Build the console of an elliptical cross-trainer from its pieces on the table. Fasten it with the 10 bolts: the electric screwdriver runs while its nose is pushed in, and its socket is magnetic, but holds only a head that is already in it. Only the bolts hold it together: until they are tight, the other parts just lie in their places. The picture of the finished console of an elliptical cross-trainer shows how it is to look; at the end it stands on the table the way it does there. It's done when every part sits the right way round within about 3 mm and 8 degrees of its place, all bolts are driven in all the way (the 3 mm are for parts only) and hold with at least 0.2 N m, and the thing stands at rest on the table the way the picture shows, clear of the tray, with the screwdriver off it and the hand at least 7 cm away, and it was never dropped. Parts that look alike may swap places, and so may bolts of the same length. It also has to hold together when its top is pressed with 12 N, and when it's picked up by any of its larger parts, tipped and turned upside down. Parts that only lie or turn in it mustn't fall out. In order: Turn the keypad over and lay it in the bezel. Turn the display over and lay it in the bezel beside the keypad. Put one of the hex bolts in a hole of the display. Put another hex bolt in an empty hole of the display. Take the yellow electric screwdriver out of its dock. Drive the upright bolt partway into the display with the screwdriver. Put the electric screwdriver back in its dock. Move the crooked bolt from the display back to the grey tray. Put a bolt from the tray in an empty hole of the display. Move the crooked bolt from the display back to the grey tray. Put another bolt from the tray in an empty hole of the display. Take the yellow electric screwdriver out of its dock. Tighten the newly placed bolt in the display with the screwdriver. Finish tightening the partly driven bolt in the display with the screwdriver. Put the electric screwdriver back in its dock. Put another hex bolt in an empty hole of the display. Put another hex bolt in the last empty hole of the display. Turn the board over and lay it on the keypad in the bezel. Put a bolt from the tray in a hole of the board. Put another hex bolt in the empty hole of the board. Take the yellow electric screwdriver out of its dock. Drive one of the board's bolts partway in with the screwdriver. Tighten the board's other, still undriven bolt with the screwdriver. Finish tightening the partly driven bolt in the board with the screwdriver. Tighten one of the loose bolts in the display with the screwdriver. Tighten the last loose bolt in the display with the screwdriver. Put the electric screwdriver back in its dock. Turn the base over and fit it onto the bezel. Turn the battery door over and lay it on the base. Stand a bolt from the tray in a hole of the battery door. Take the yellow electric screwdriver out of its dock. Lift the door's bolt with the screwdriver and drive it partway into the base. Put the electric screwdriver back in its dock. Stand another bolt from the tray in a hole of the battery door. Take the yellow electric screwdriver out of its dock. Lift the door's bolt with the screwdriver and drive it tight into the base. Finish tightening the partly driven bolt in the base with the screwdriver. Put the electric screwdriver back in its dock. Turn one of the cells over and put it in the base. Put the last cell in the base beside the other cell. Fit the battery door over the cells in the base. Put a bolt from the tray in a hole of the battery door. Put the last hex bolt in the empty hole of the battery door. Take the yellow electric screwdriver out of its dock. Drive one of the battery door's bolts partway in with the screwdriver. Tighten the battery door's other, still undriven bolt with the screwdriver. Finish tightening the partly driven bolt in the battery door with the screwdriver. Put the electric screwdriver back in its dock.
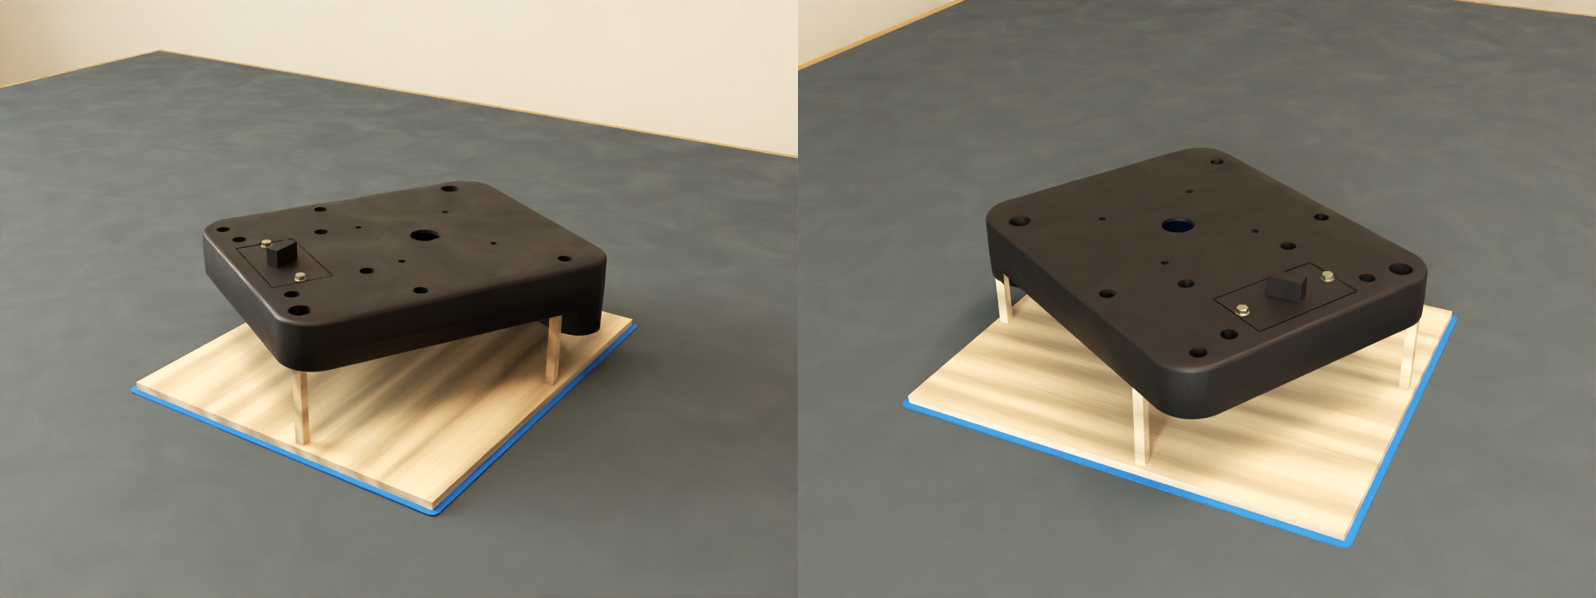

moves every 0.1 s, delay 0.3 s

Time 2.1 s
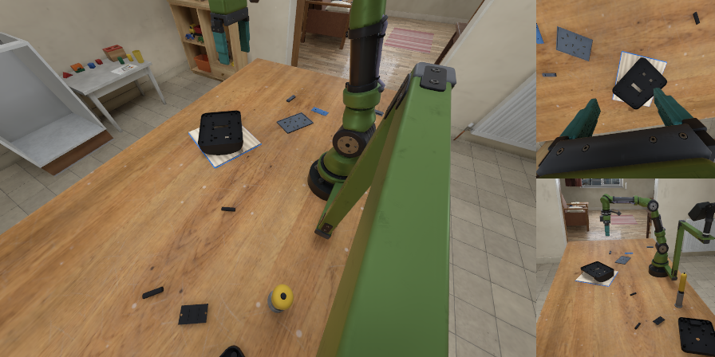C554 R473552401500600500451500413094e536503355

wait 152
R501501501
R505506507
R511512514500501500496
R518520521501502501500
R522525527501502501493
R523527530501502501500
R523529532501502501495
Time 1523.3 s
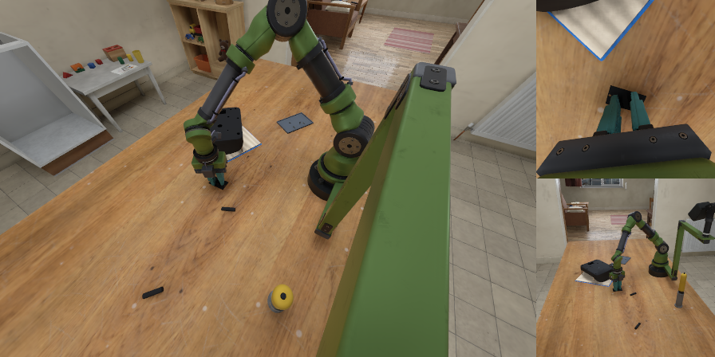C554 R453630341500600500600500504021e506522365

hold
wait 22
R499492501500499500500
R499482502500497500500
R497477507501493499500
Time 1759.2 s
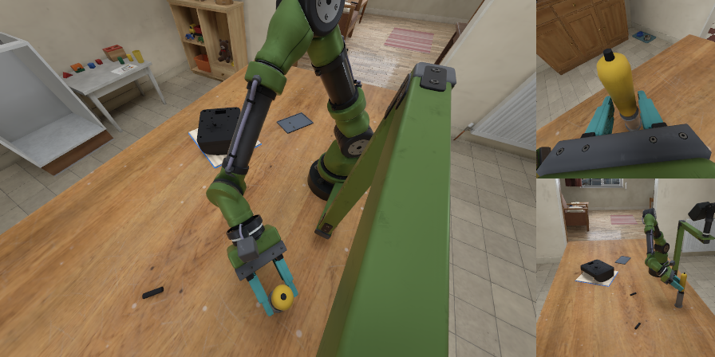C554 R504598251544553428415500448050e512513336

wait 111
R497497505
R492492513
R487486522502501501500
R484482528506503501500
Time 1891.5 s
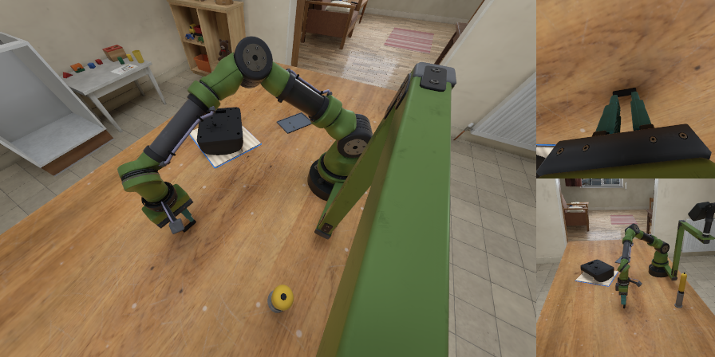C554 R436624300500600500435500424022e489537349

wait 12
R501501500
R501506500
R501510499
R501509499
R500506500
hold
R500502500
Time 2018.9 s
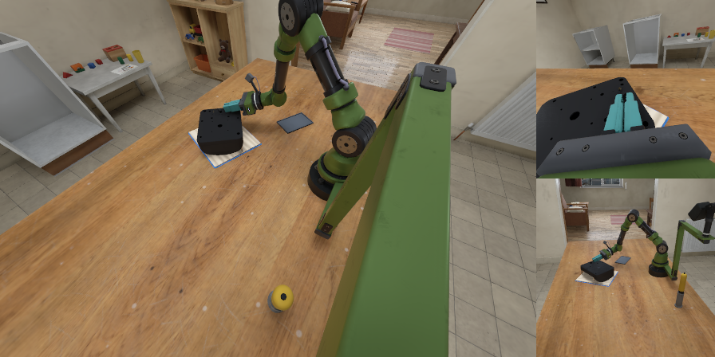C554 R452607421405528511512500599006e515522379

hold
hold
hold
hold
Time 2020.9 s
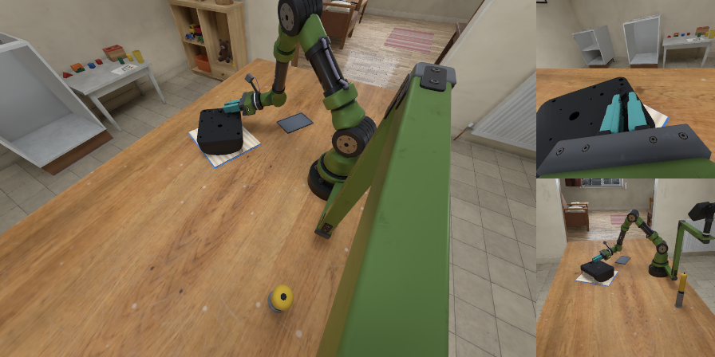C554 R451607421405528511512500599014e514522379

R500492500500500500504
R500494500
R500496500
R500498500
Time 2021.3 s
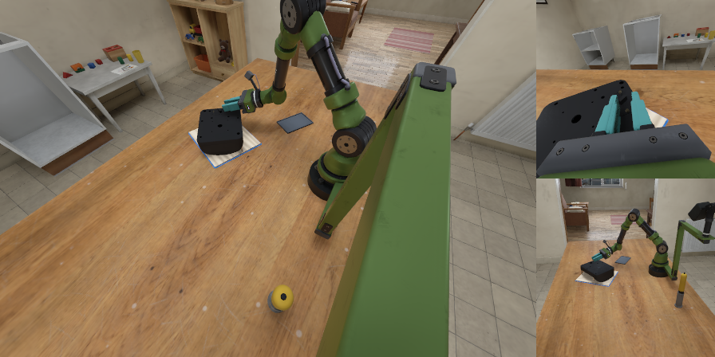C554 R451605421405528511512500599025e516521378

hold
hold
hold
hold
hold
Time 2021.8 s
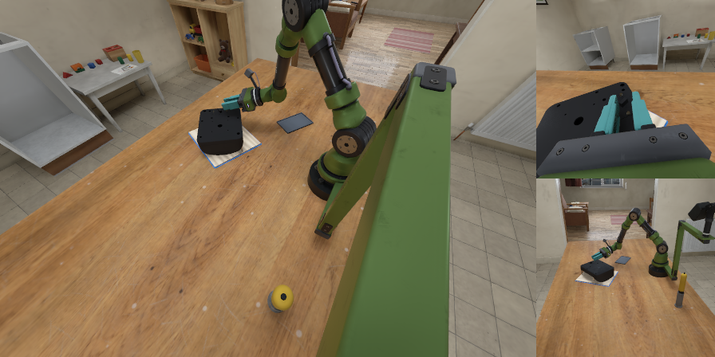C554 R451603421405528511512500599025e516520377

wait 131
R500499499
R499495494500499500500
R498491488501497500503
R497490480501494499500
R496490472501492499505
R494487462501490499500
R494485454501488499504
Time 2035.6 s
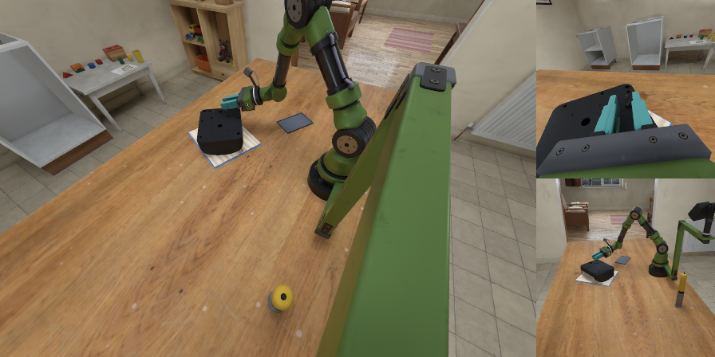C554 R451601417404528509509499600027e518518375

R495484450502486499500
R497485448502486499503
R498487448501486498500
R499488448501485498503
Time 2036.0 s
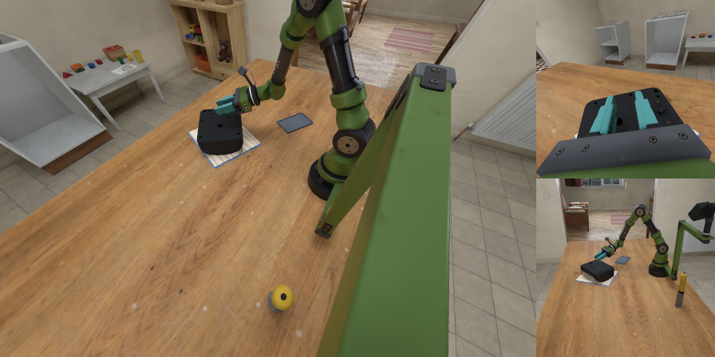C554 R449595400405530494493498600034e522512368

R502489448502484498500
R505489447502484499504
R507492446502484499500
R509494446502484498504
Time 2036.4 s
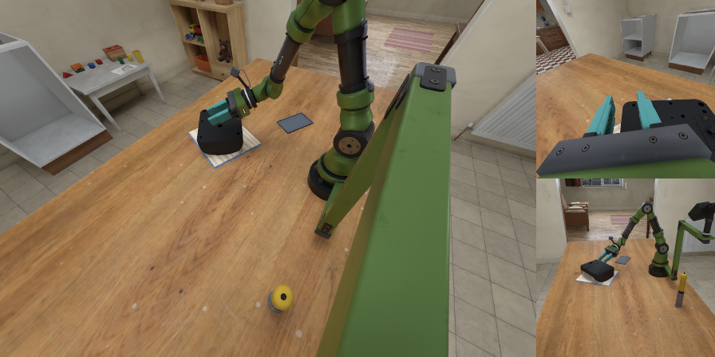C554 R448589376409533474471495596040e528507359

R512494447502483498500
R515494448502482498504
R516494450502482498500
R517494450502482498503
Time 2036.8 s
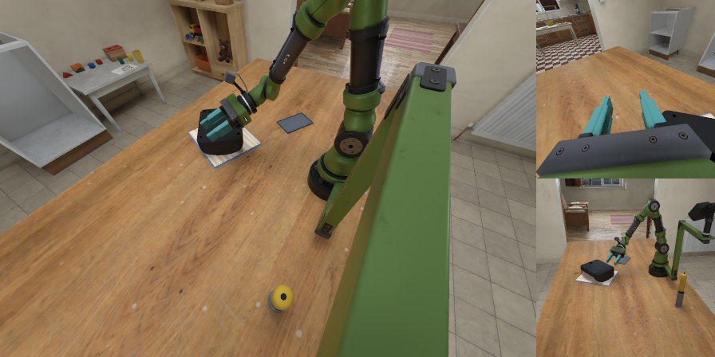C554 R452586353419536454448493585048e535503352

R518493450502482498500
R519493452502482498504
R519497455502482498500
R519500456502482498500
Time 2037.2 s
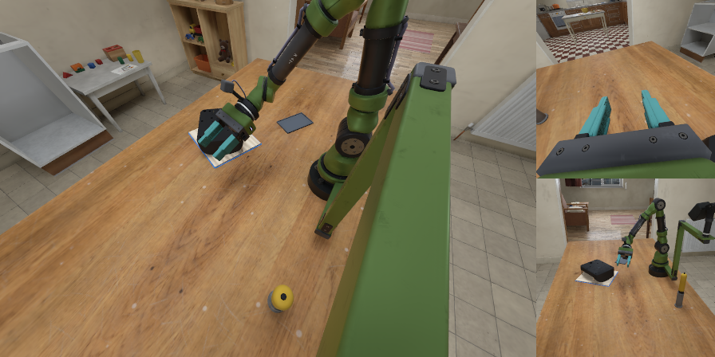C554 R459583330435540435427492568055e542501347

R520499456502482498500
R521499456502482498500
R522500456502482498500
R523502457502482498504
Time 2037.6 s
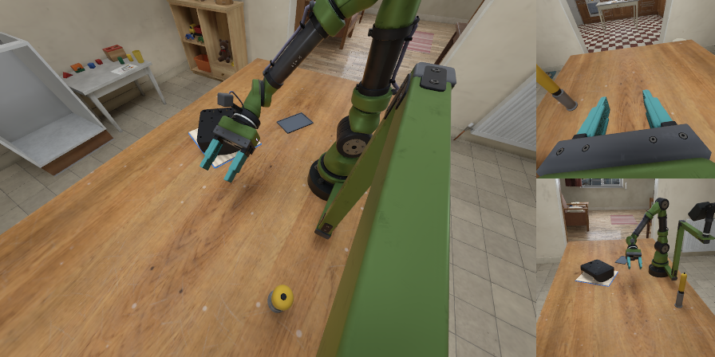C554 R469581308459545421410493543059e546500344

R524504458502482498500
R526507459502482498500
R528510461502482498500
R530512463502482498497
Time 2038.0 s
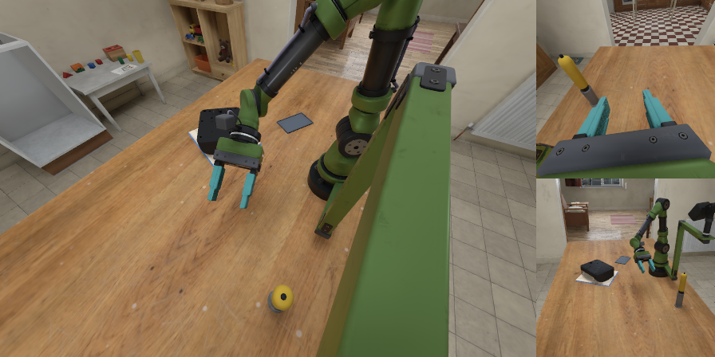C554 R478582291480548415402495520059e545500342

R530513465502483498500
R527512469501485498500
R521510477501488499507
R515507485501492499500
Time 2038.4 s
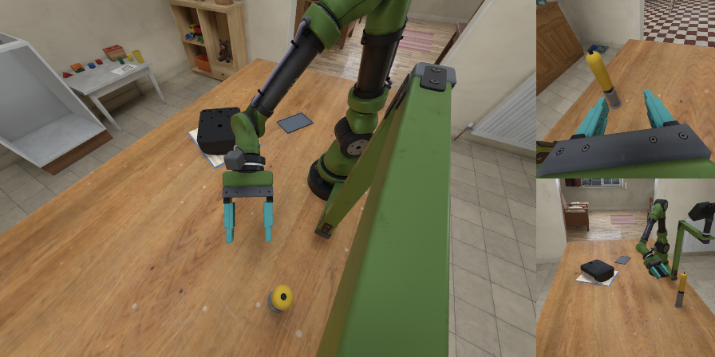C554 R490587273505552415400498492063e540501340

R510505490501495499500
R506504494500496500500
R504502496
R503501497500499500500
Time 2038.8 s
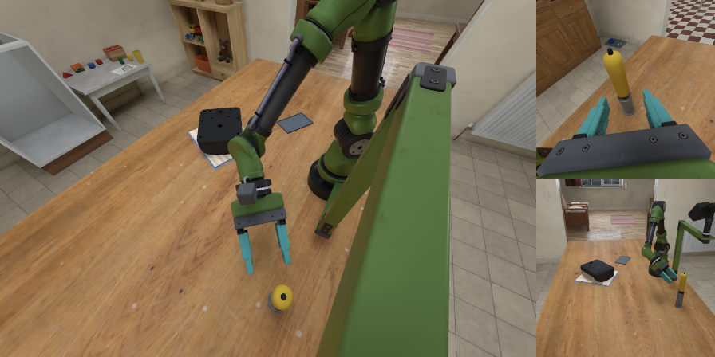C554 R499591264520553417403500476060e533503338

hold
R501500500
hold
hold
